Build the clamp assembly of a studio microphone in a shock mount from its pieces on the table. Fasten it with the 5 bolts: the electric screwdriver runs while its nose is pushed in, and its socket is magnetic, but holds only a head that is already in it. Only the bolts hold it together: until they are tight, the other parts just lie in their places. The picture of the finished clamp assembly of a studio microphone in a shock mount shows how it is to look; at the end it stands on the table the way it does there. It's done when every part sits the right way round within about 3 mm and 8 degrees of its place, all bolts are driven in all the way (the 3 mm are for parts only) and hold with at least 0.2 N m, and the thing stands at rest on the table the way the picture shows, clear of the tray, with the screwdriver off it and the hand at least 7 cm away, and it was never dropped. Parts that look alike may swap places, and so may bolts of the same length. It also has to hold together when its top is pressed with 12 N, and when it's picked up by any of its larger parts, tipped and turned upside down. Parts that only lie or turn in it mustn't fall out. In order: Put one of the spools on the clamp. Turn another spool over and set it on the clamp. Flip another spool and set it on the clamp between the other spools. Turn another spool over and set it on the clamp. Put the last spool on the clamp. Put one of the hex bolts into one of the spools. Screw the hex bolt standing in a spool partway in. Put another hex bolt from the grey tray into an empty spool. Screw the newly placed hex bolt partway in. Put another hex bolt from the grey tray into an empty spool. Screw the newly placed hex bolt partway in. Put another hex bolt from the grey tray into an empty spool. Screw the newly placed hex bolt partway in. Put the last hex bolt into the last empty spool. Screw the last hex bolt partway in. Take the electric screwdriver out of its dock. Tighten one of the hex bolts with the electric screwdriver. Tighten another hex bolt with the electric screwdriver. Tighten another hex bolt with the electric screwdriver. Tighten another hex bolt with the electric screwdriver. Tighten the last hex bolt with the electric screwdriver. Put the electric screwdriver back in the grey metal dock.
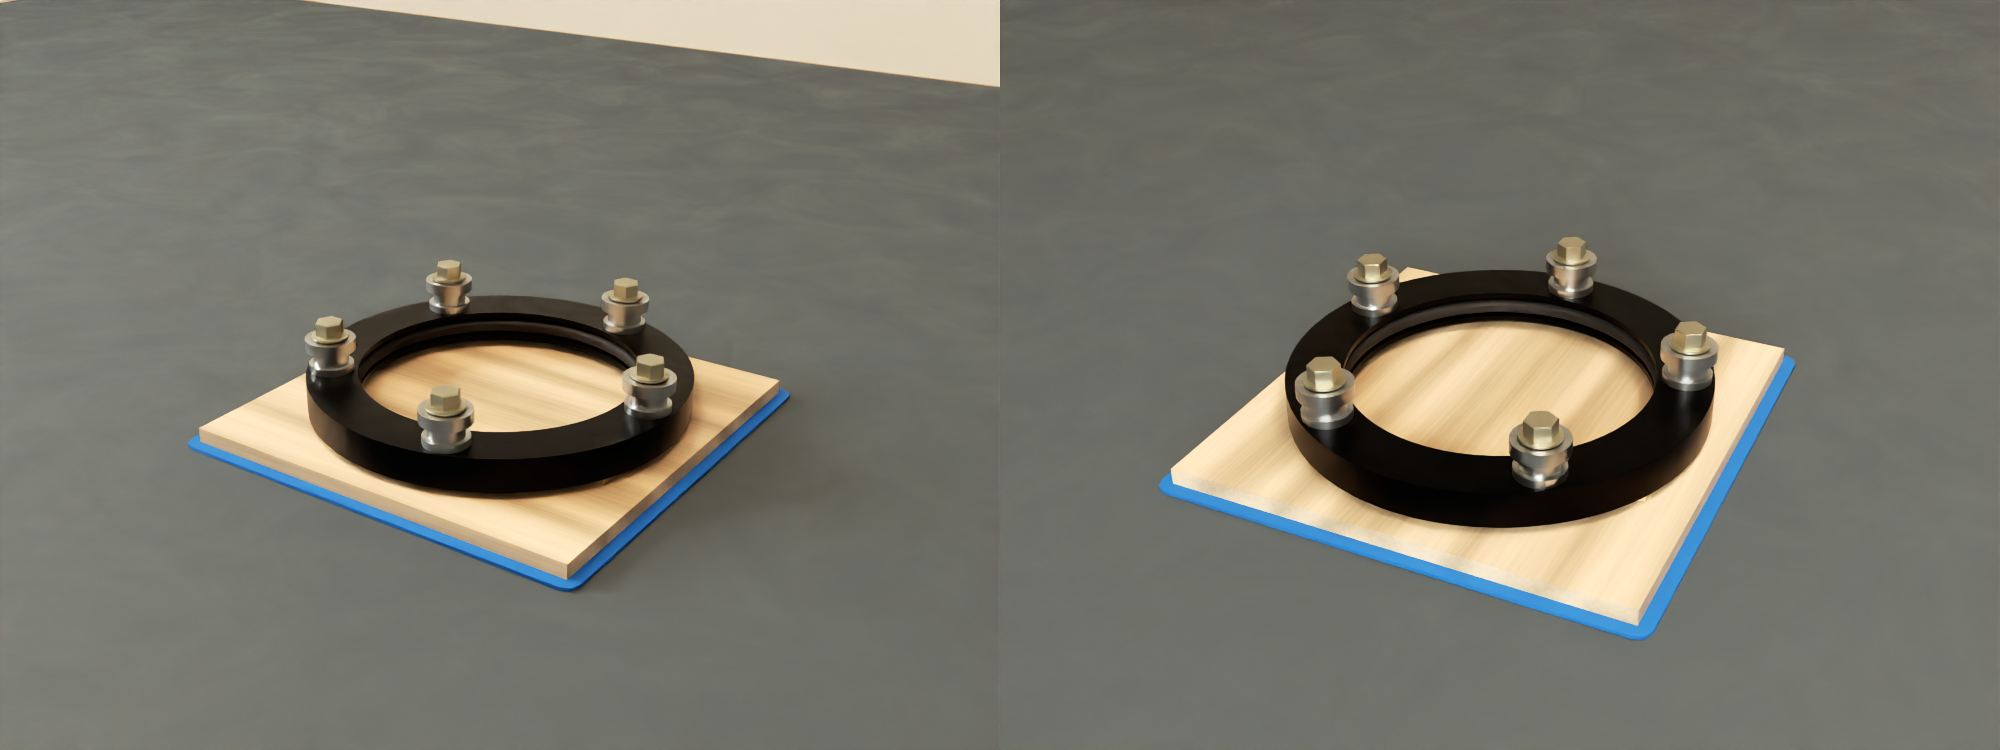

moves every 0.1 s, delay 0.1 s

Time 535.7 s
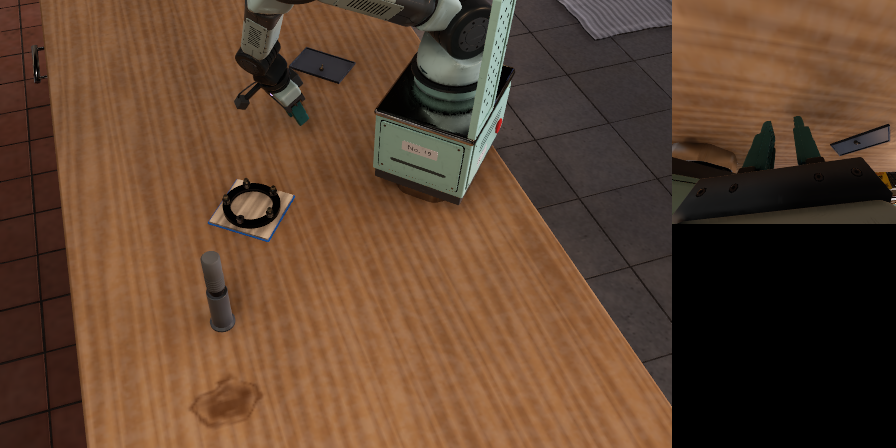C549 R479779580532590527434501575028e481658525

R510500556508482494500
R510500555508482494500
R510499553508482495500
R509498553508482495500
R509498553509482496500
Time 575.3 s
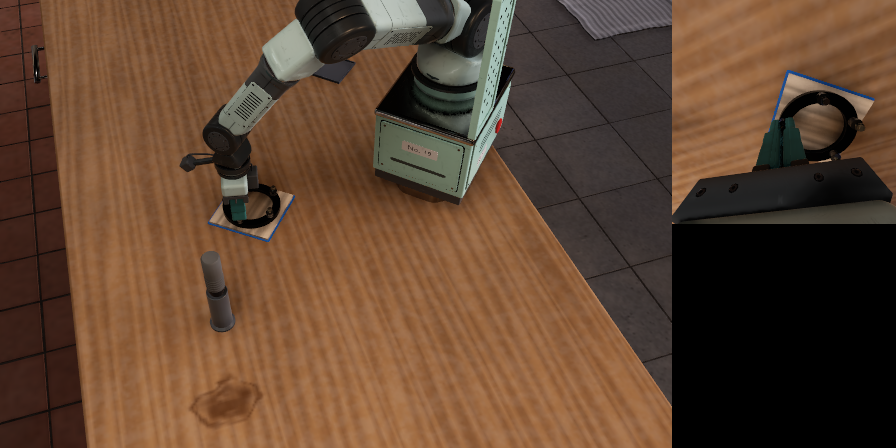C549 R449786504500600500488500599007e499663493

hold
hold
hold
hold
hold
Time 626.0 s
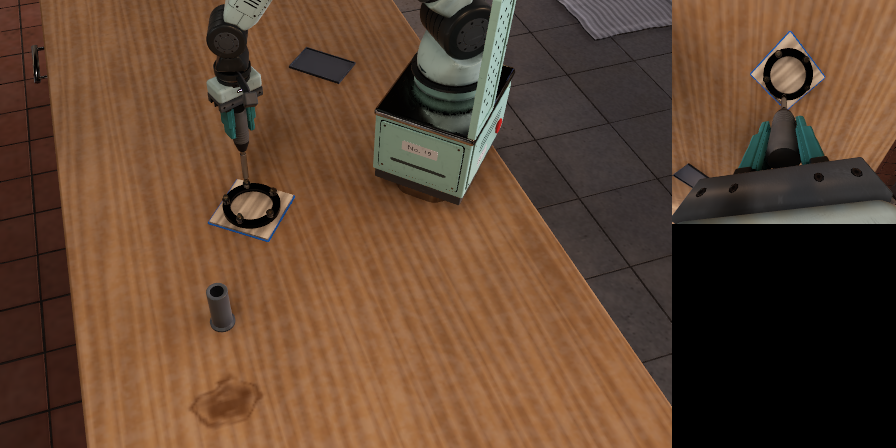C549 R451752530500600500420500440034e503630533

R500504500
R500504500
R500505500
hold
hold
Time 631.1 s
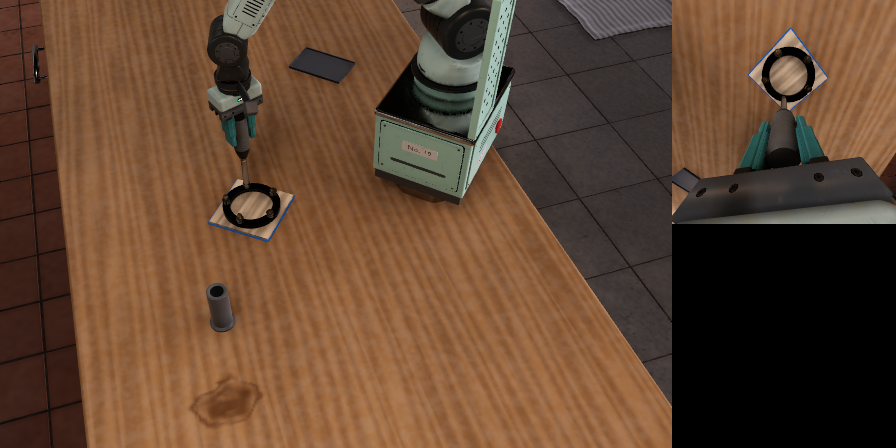C549 R451756530500600500420500440034e500632533

hold
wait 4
R500503500
R500500500
R500497500
R500497500
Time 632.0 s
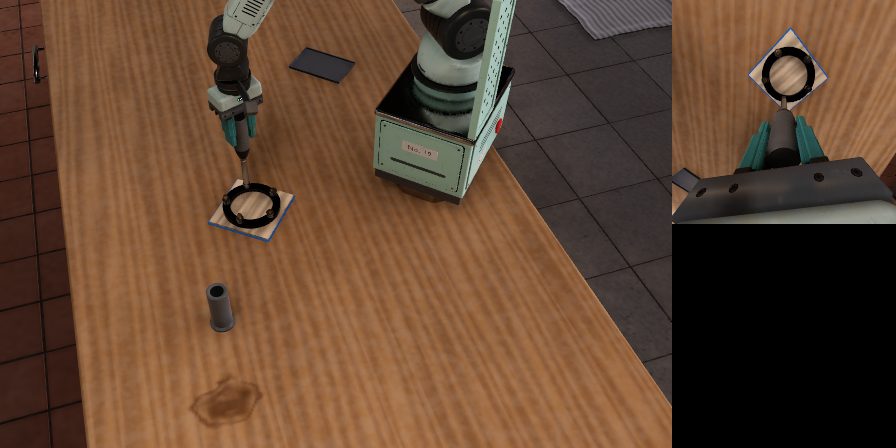C549 R451755530500600500420500440034e500632534

R500498500
R500497500
hold
R499496500
R499496500
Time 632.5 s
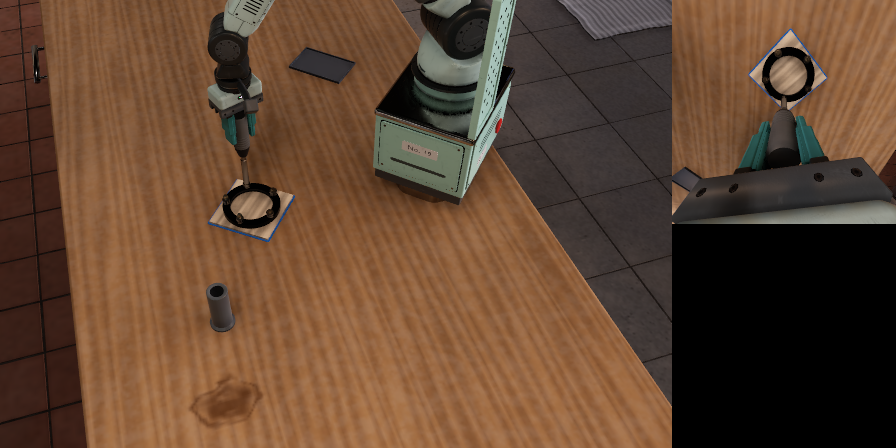C549 R451755530500600500420500440034e501631534

hold
hold
hold
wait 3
R500498500
R500494500
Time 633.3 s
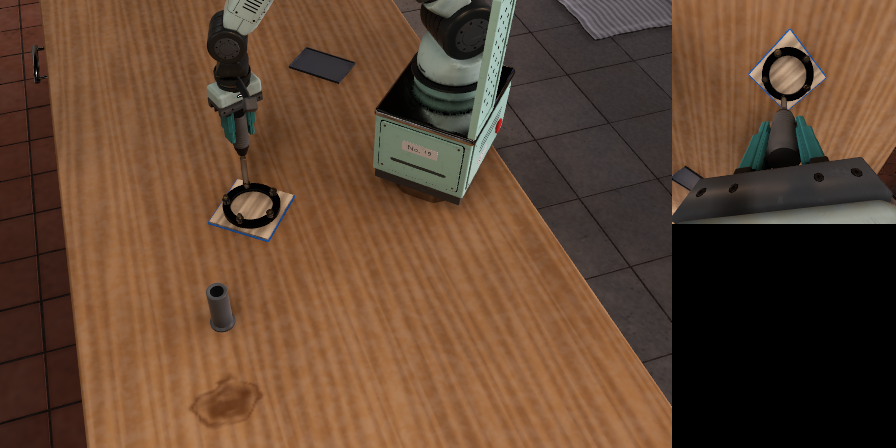C549 R450754530500600500420500440034e501631534

R499490498
R494488493
R489490487
R485493482
R484497479
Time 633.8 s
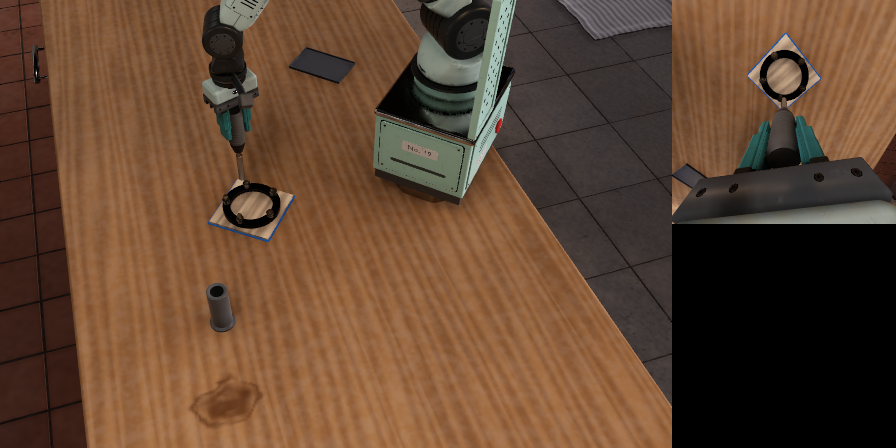C549 R448750526500600500420500440034e502631532

R485499481
R488501485
R491502490
R495503494
R498501497
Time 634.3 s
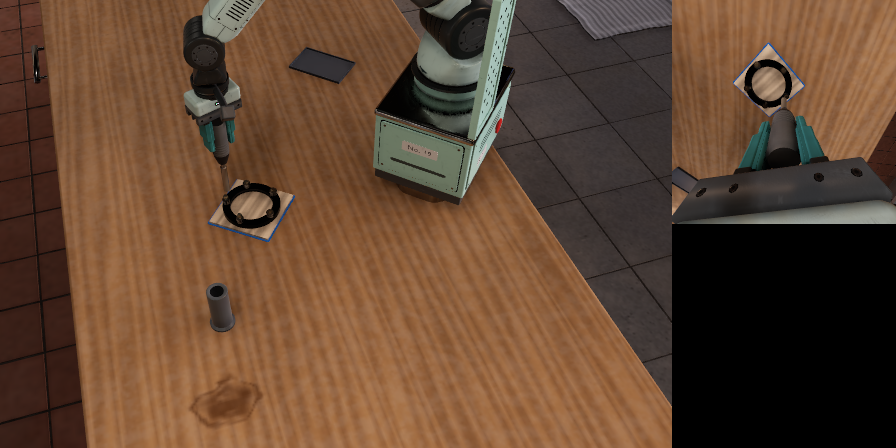C549 R441750518500600500420500440034e499635528

hold
hold
hold
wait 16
R499501499
R499504499
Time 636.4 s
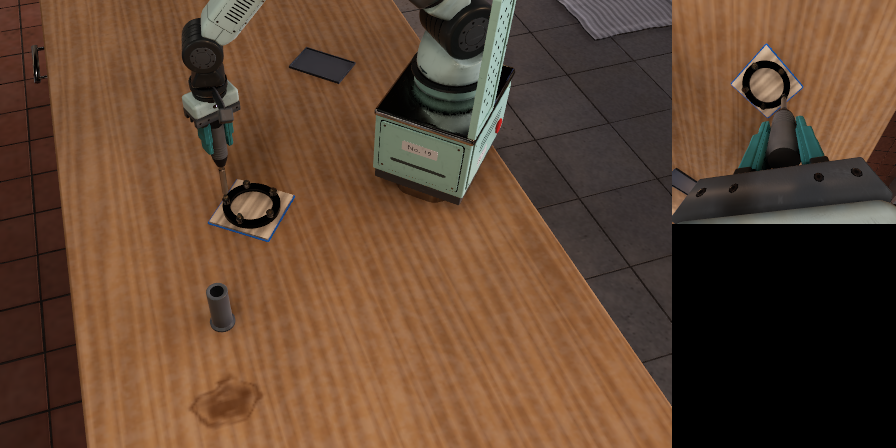C549 R441751518500600500420500440034e499635528

R500505499
R500505500
R500505500
R500505500
R500506500
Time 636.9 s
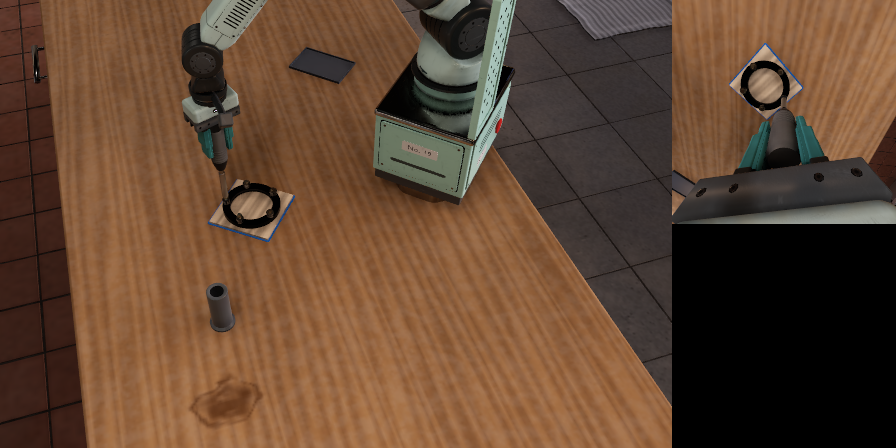C549 R441753517500600500420500440034e497636527

R500504500
R500503500
R500502500
R500503500
R500504500
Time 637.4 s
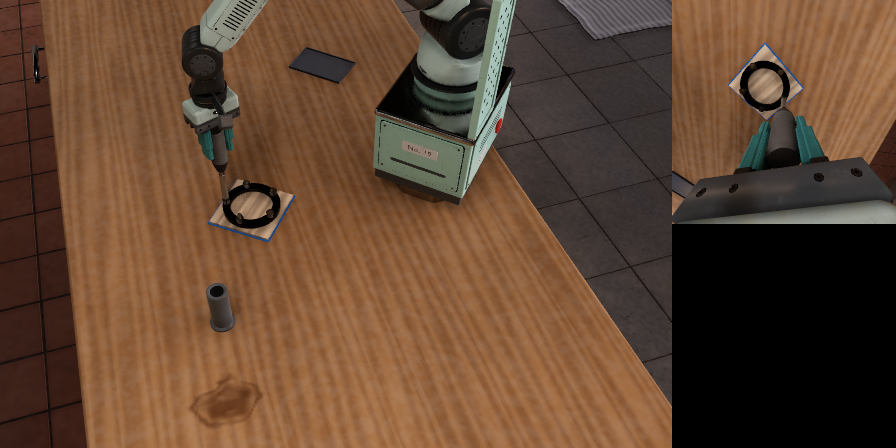C549 R441754517500600500420500440034e497637527

hold
hold
R500504500
hold
hold
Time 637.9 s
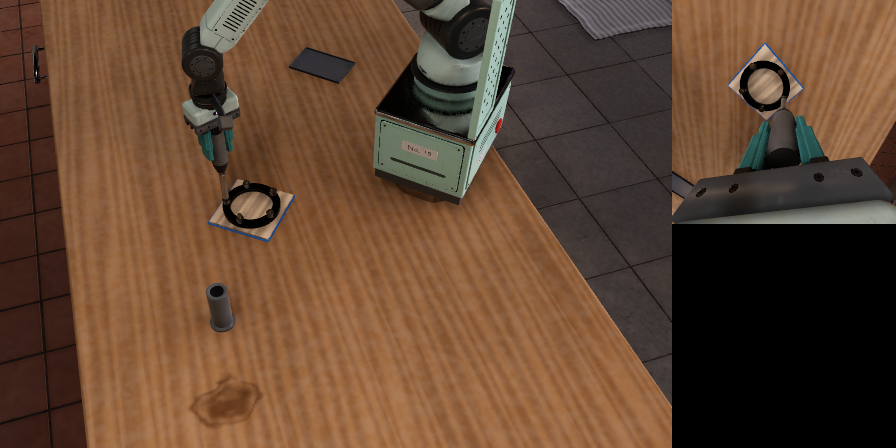C549 R441754517500600500420500440034e497637527

R500504500
hold
hold
hold
R500504500
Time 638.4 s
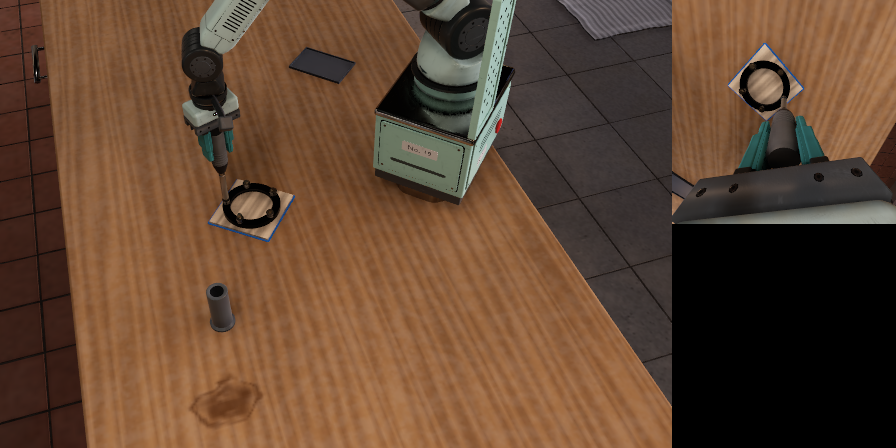C549 R441755517500600500420500440034e496637527

hold
R500504500
hold
R500504500
hold
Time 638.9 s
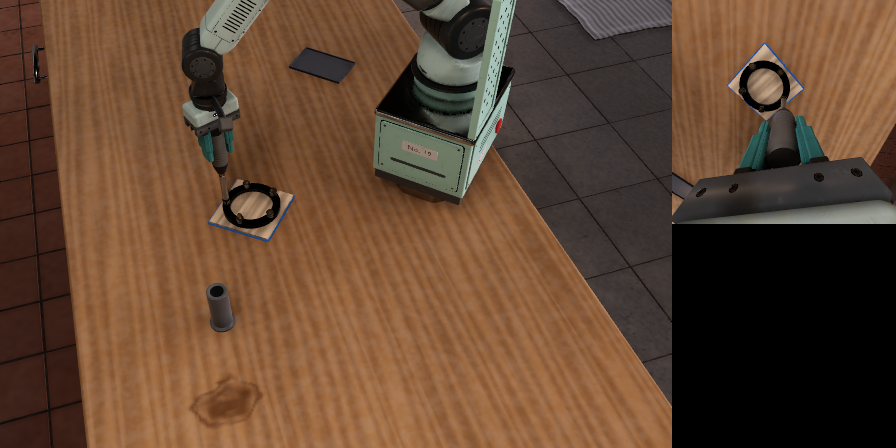C549 R441755517500600500420500440034e496638527

R500504500
hold
hold
R500504500
hold
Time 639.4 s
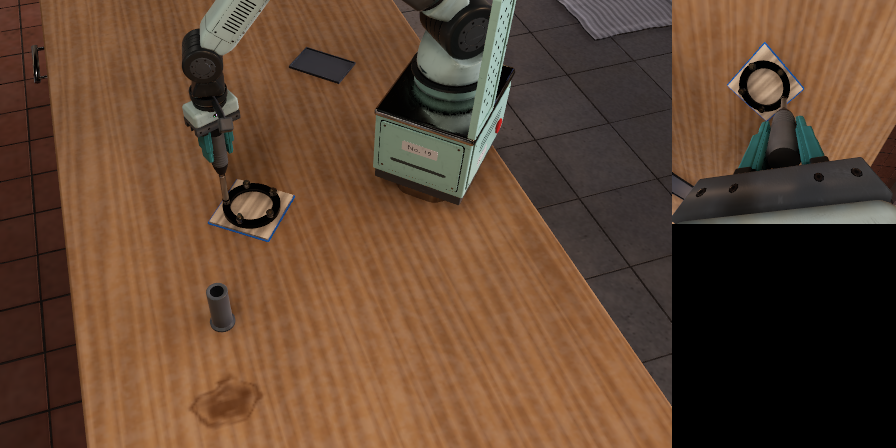C549 R441756517500600500420500440034e496638527

hold
hold
R500504500
hold
hold
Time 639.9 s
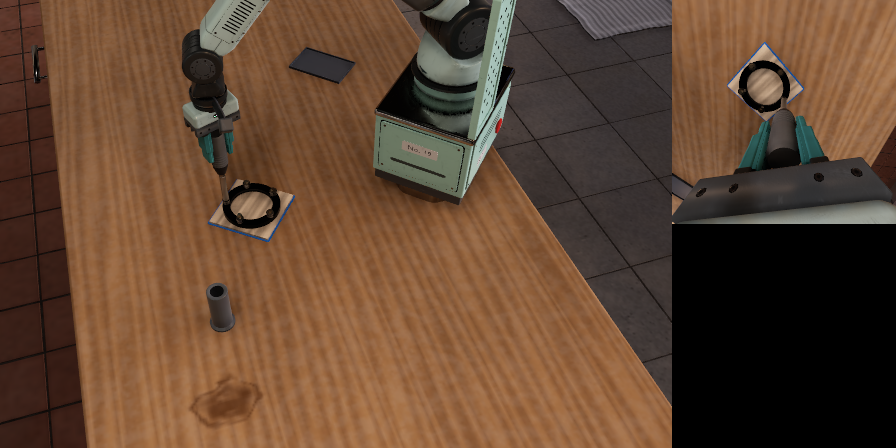C549 R441756517500600500420500440034e496638527

R500504500
hold
hold
hold
R500504500
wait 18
R500502500
R500499500
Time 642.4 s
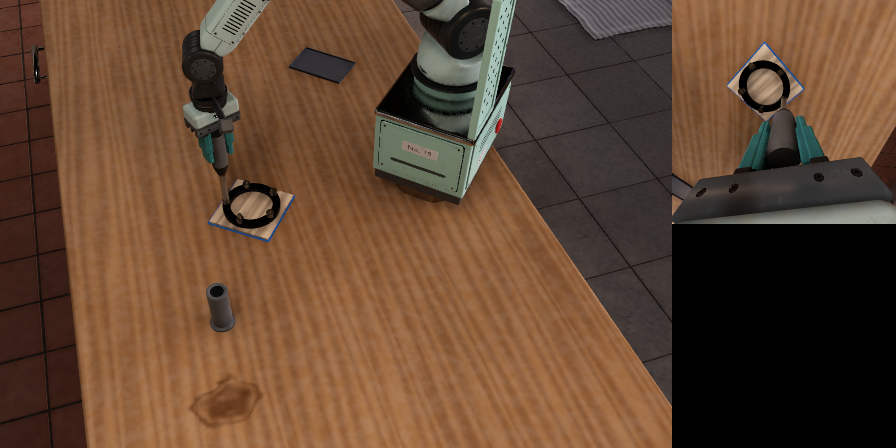C549 R441756517500600500420500440034e496638527

R500497500
R500498500
R499499500
R499498500
R499497500
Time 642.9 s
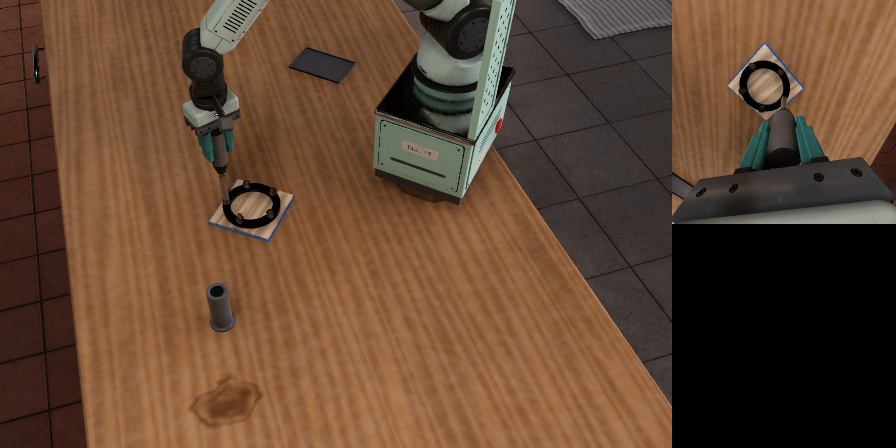C549 R441755517500600500420500440034e496638527

R500496500
hold
hold
hold
hold
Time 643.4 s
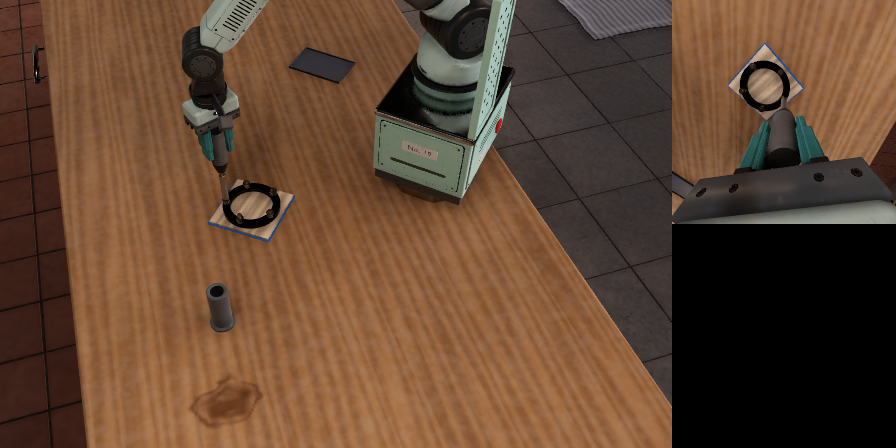C549 R441754517500600500420500440034e497637527

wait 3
R499496499
R500491499
R503488495
R507488489
R511491483
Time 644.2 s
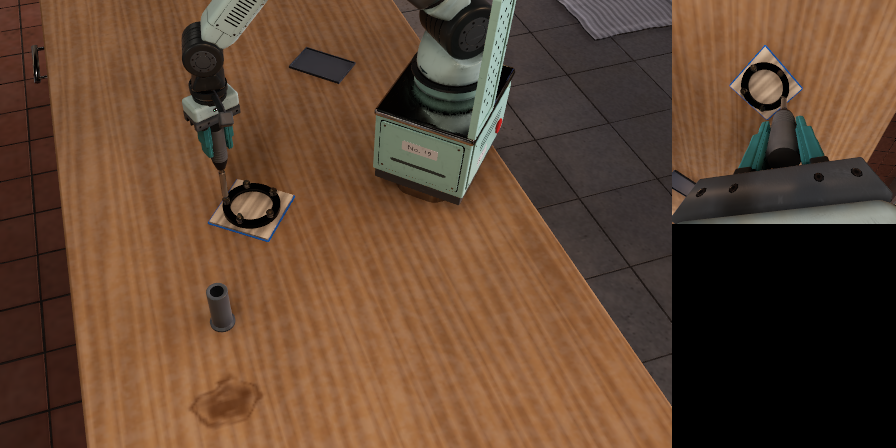C549 R442750514500600500420500440034e500635526

R515495478
R515499477
R512500480
R509501487
R506502492
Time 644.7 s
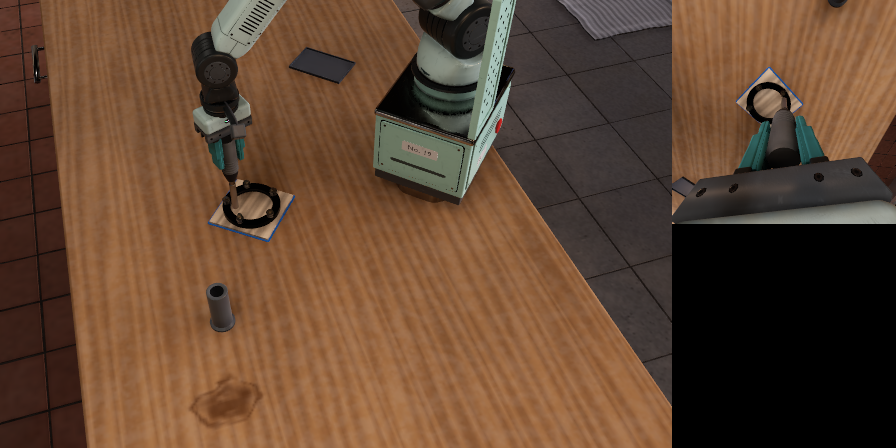C549 R449750505500600500420500440034e504633522

R503503495
hold
hold
R500499500
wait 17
R501500500
R501503501
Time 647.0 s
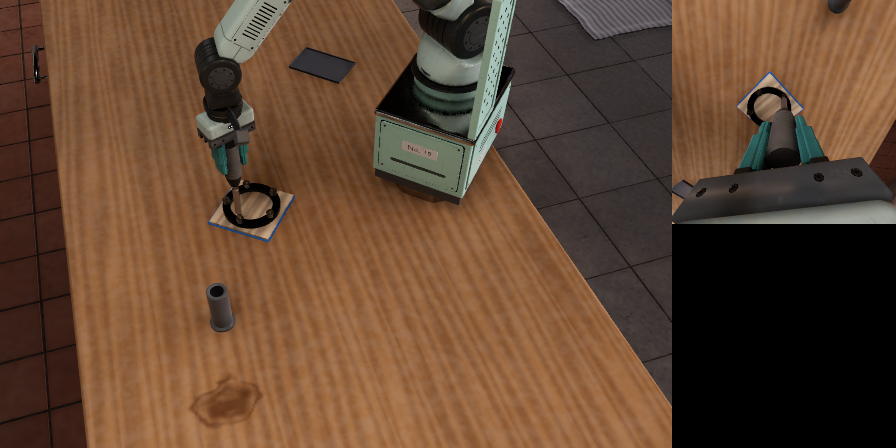C549 R449751504500600500420500440034e504634521

R501505501
R501505500
R500504499
R500505500
R500506500
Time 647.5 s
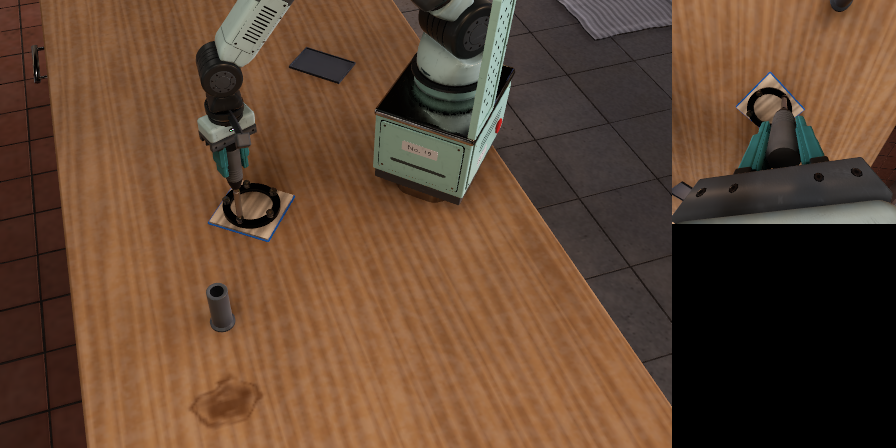C549 R449753504500600500420500440034e503635520

R500504500
hold
R500502500
R500504500
hold
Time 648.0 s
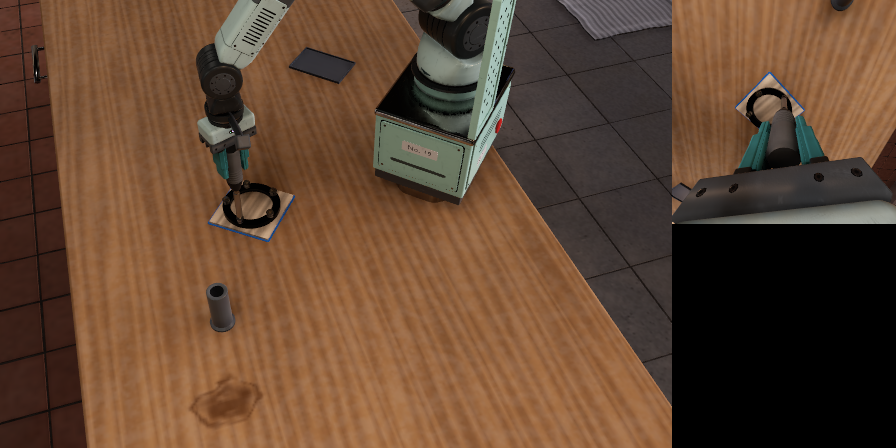C549 R449754504500600500420500440034e502635520

hold
R501503500
R501504500
hold
hold
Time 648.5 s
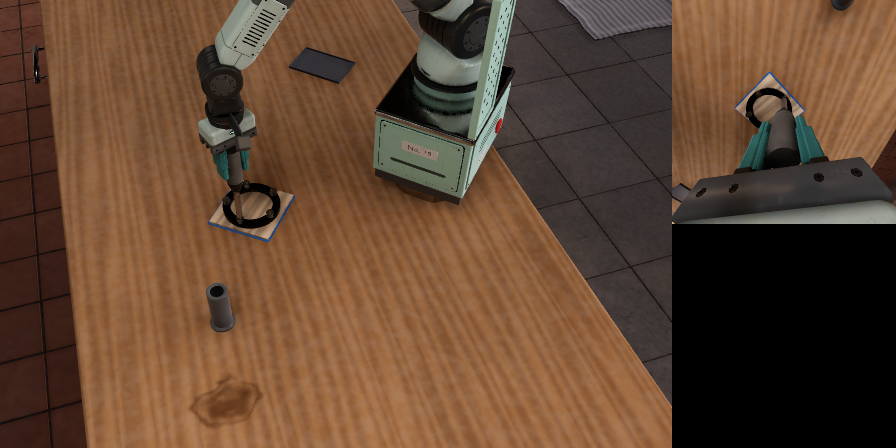C549 R449754504500600500420500440034e502635520

R500504500
hold
hold
hold
R500504500
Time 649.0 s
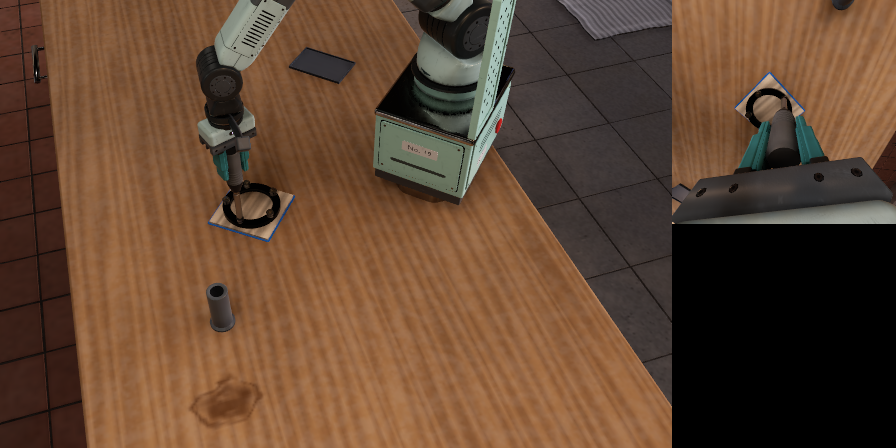C549 R449755504500600500420500440034e502636520

hold
hold
hold
R501504500
hold
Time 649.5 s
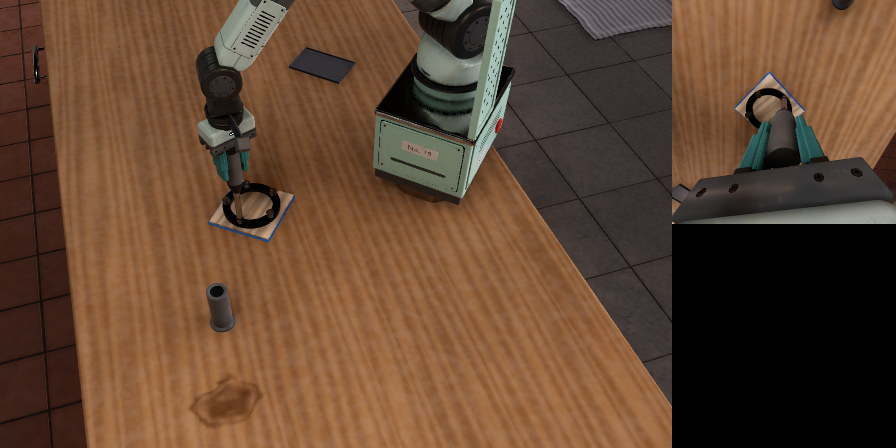C549 R449755504500600500420500440034e502636520

hold
hold
R500504500
hold
hold
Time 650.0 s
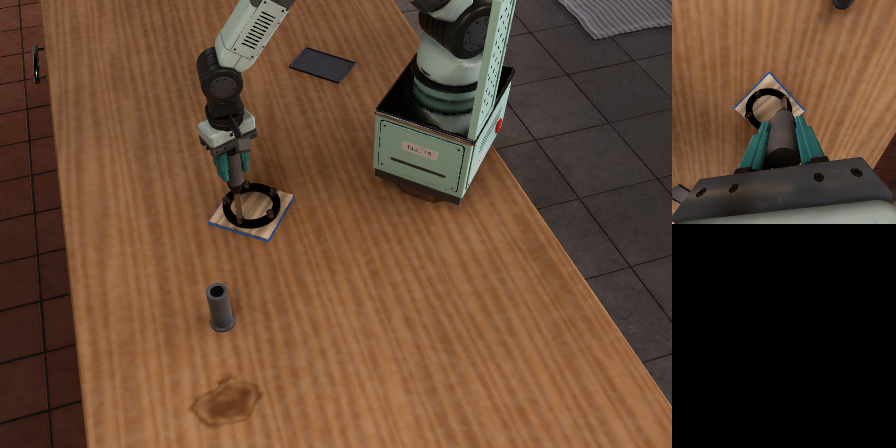C549 R449756504500600500420500440034e502636520

hold
R501504501
hold
hold
R500503500
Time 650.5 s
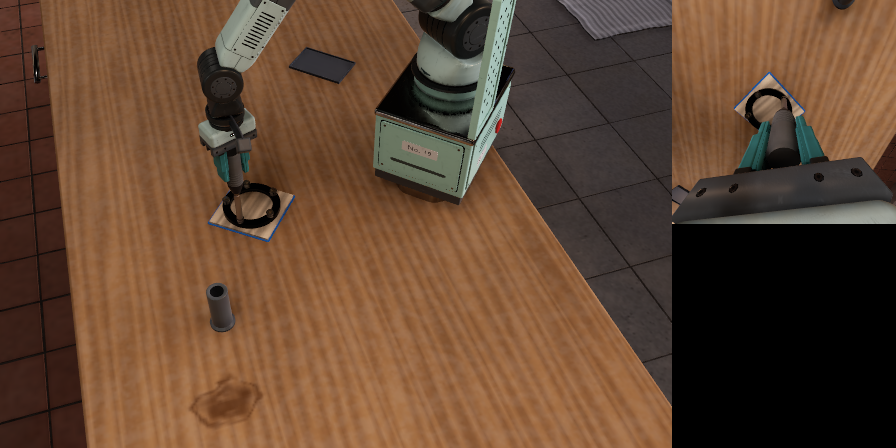C549 R449756504500600500420500440034e502636520

R500504500
hold
hold
hold
R500504500
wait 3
R501504500
hold
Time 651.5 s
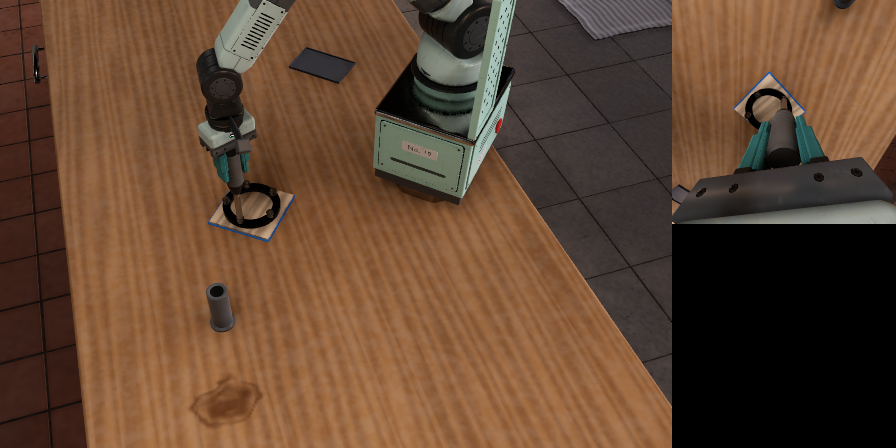C549 R449756504500600500420500440034e501636520

hold
hold
hold
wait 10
R500503500
R500500500
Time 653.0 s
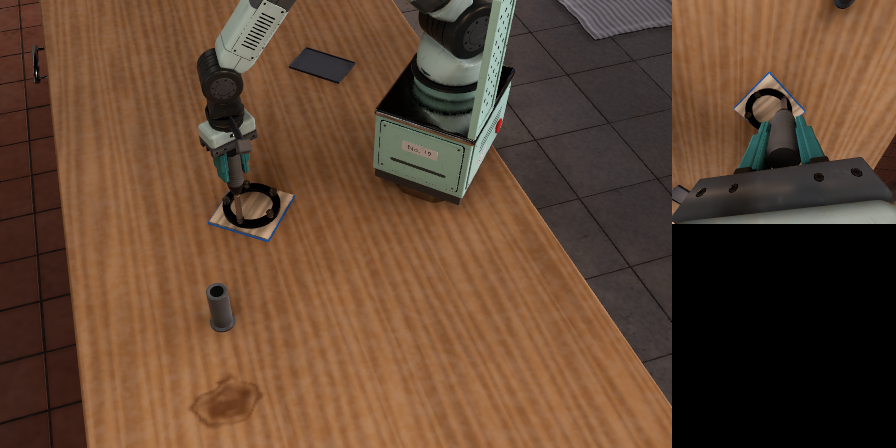C549 R449756504500600500420500440034e501636520

R500497500
R500497500
hold
R500498500
R500497500
R500496500
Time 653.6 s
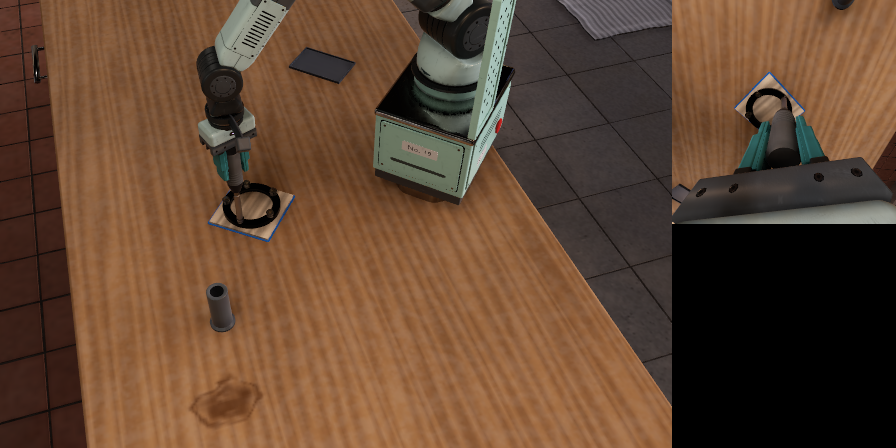C549 R449755504500600500420500440034e502636520

hold
R500497500
hold
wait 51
R500498500
R500494500
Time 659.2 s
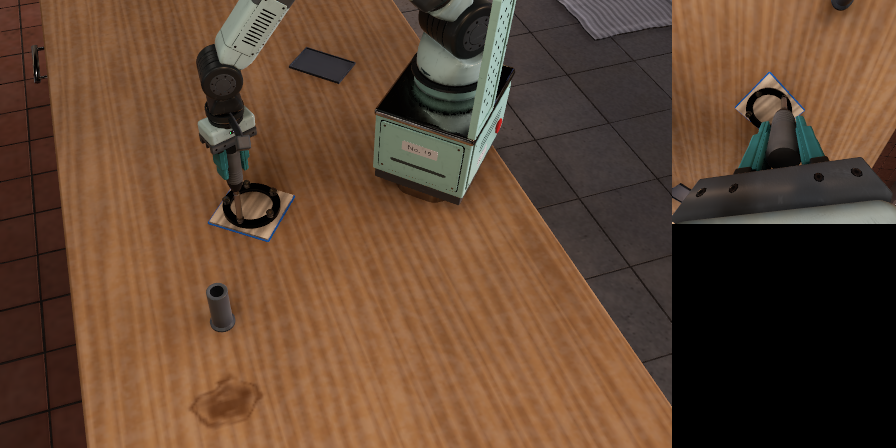C549 R449754504500600500420500440034e502635520

R500488499
R499479498
R498473496
R498467490
R499465483
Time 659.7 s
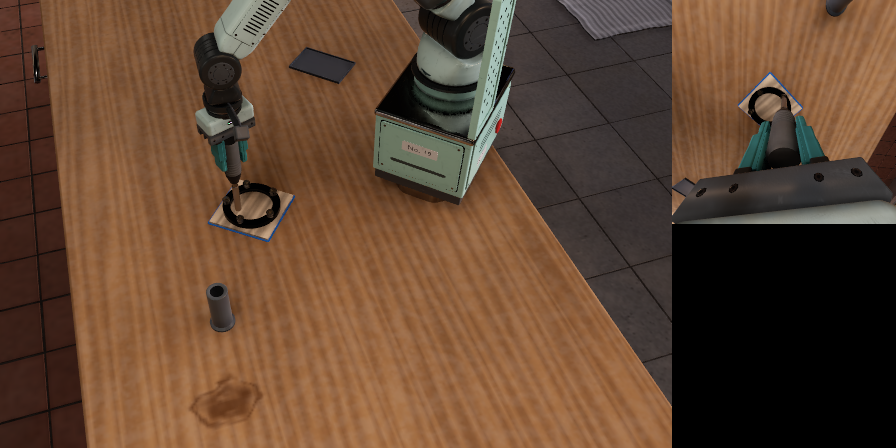C549 R449745503500600500420500440034e507631522

R498463471
R497465462
R497473453
R497482448
R497492445
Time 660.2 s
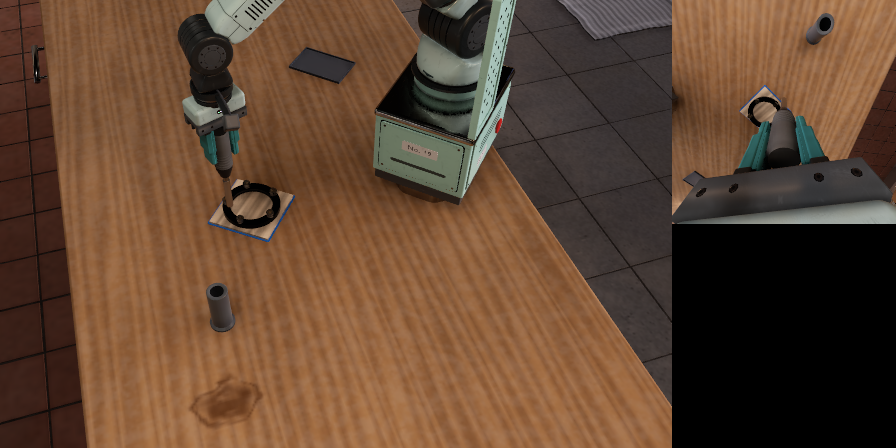C549 R448729484500600500420500440034e511631515

R498496445
R498500444
R496501449
R497505454
R498509459
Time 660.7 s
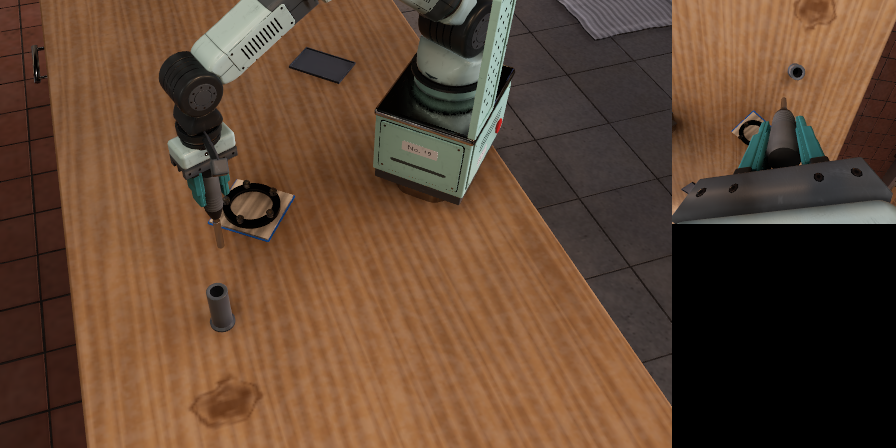C549 R446728457500600500420500440034e508644501

R498516469
R499522478
R499528488
R500532495
R500532500
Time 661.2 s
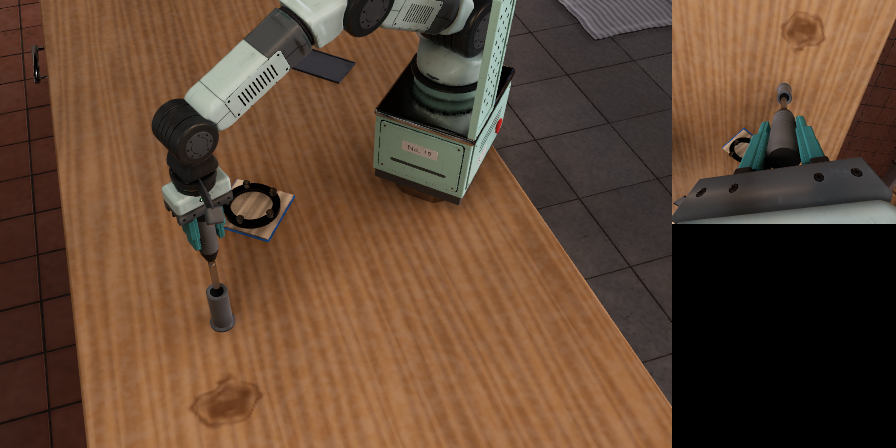C549 R446739444500600500420500440034e505655494

R500531501
R500528501
R500524500
R500519499
R500513500
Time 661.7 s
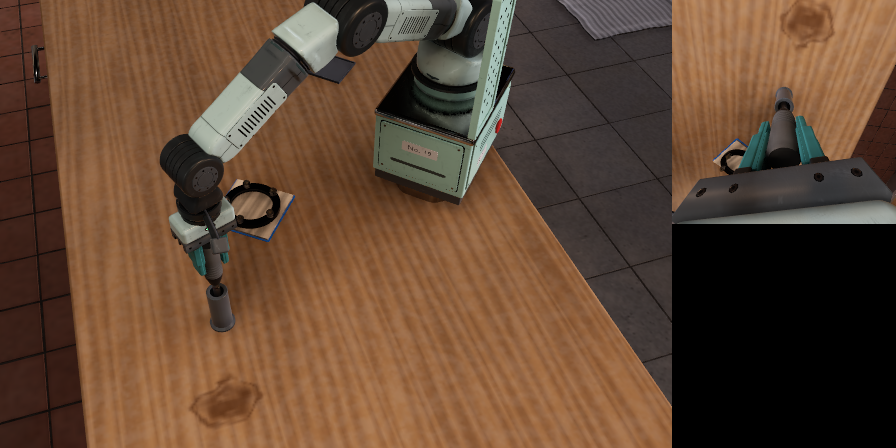C549 R446754444500600500420500440034e502661492

R500508500
hold
hold
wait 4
R499500500
R499502500
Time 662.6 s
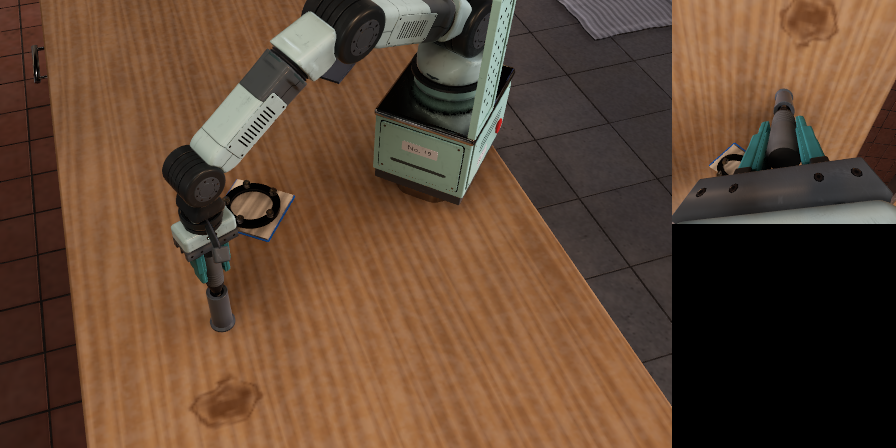C549 R446757444500600500420500440034e502662491

R499503501
R500504500
R500504500
R500505500
R500504500
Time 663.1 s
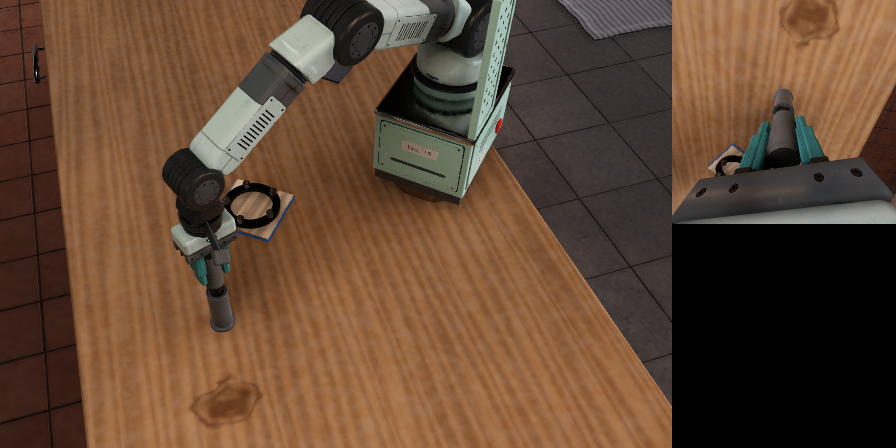C549 R446759444500600500420500440034e501663491

R500504500
hold
R500502500500500500520
R500501500
hold
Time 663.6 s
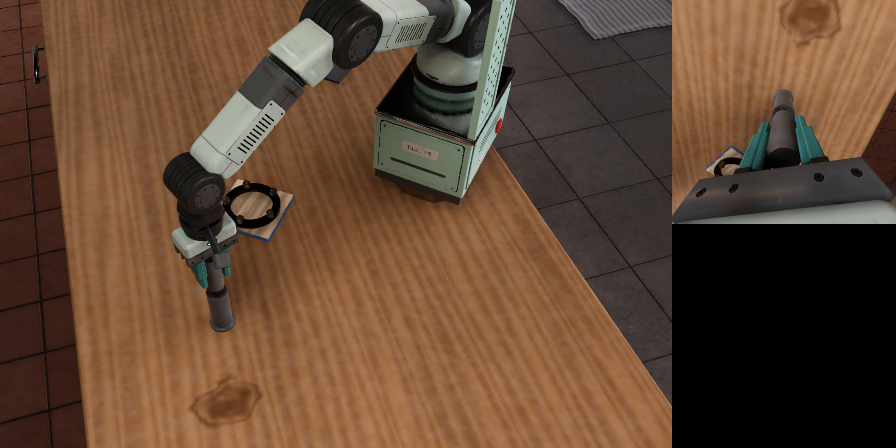C549 R446761444500600500420500440045e501664491

hold
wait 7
R500499500
R500493500
R500485500
R500474500
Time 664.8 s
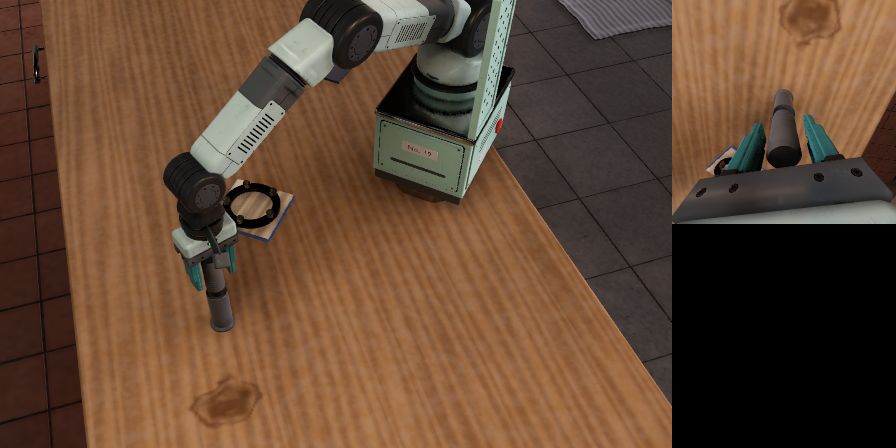C549 R446759444500600500420500440054e502663491

R500468500
R500465500
R501469500
R501476500
R500482500
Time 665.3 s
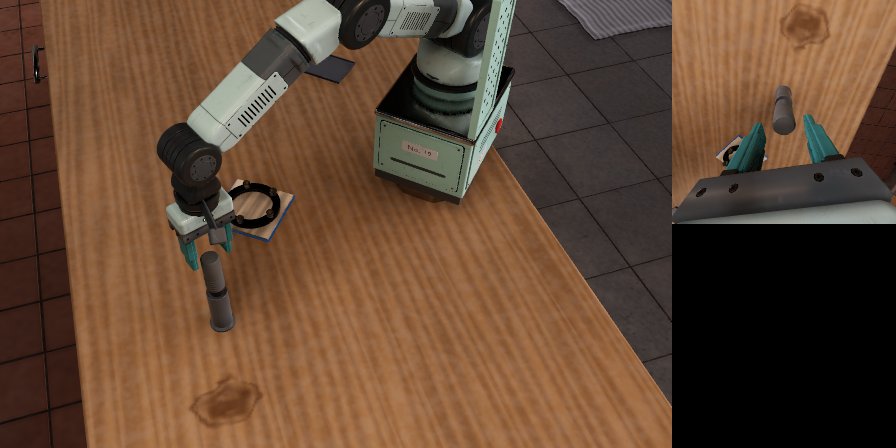C549 R446743444500600500420500440054e504655494

R500491500
hold
hold
hold
hold
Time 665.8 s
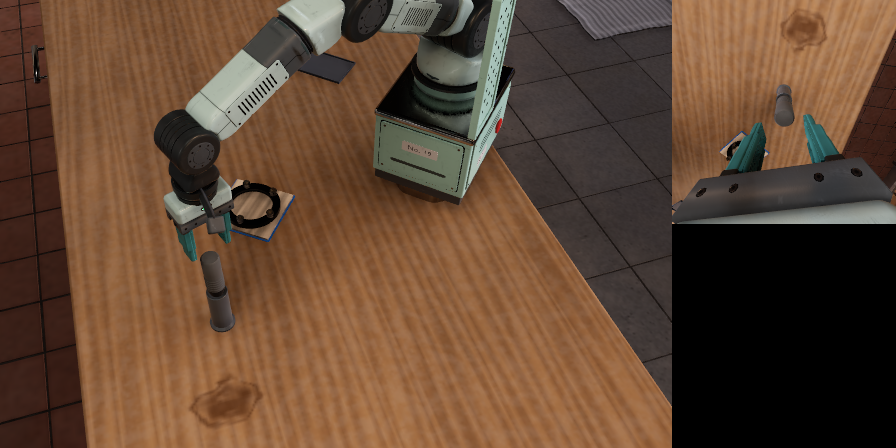C549 R446740444500600500420500440054e505654494

hold
hold
hold
hold
hold
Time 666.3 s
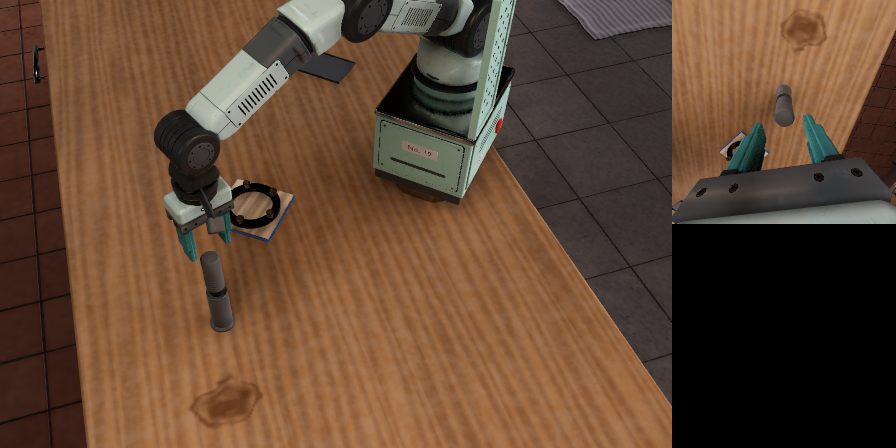C549 R446740444500600500420500440054e505654494

done
